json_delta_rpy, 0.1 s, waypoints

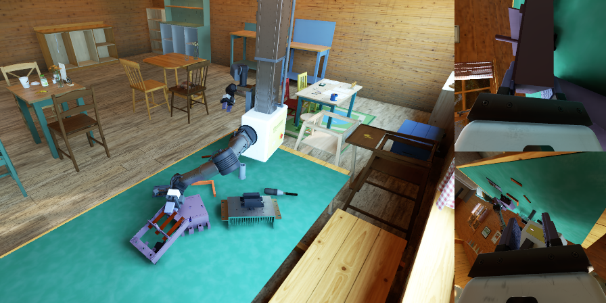R 417 -234 211, -20 74 -65, -38 -67 -64, 41. L 122 763 108, -36 88 -32, 9 -31 -95, 42. Base. Camera -586 1422 1024, 44 -73 -53, -86 -52 0

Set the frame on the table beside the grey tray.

{"right": {"position": {"x": 0.4, "y": 0.0, "z": 0.1}, "rotation": {"roll": 0.5, "pitch": -0.6, "yaw": -0.2}}, "left": {"position": {"x": 6.0, "y": -12.3, "z": 1.3}, "rotation": {"roll": -0.7, "pitch": -0.8, "yaw": -0.2}, "grip": 0.34}}
